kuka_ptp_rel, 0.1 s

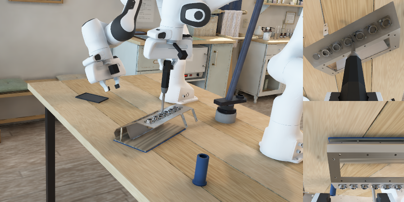R joints -22 22 43 122 20 46 -109, 573 -114 187, -19 46 -87, -92 -39 -1, 52. L joints 15 -11 24 135 6 55 -59, 428 54 304, 1 -2 -100, 100 -7 1, 28. Camera 1229 1119 595, -54 -78 -31, -83 55 8

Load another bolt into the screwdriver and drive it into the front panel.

L: PTP_REL {A1 0.00, A2 0.08, A3 0.02, A4 0.11, A5 -0.02, A6 -0.18, A7 0.02}
L: GRIP(0.0)
